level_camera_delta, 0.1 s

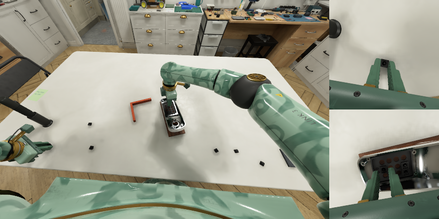R 25 500 397, 0 100 0, 22 0 -97, 20. L -554 522 151, -8 92 37, 78 29 -55, 16. Base. Camera 1310, 0 82 57, 100 0 0

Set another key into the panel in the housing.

R500500500500500500500 L498503498512487479494 B500500500
